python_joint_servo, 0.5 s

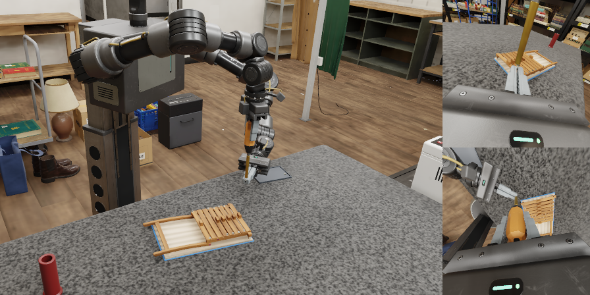R joints 114 0 -114 83 -70 28 -59, 543 -39 278, -2 -3 -100, 78 -62 0, 31. L joints 66 24 -121 82 27 18 -111, 540 -29 99, 17 -97 -16, -98 -17 0, 2. Torso joints 746. Base. Camera 1051 -1158 829, -43 79 -44, 86 50 5
right.servo_j([1.997, 0.001, -1.998, 1.453, -1.224, 0.488, -1.034])
right.gripper.move(0.031)
left.servo_j([1.154, 0.422, -2.105, 1.431, 0.472, 0.320, -1.933])
left.gripper.move(0.002)
torso.move(0.746)
base.move(0.000, 0.000, 0.000)

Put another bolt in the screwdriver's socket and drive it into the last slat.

right.servo_j([1.995, 0.000, -2.000, 1.449, -1.225, 0.488, -1.039])
right.gripper.move(0.000)
left.servo_j([1.153, 0.423, -2.105, 1.432, 0.474, 0.321, -1.934])
left.gripper.move(0.003)
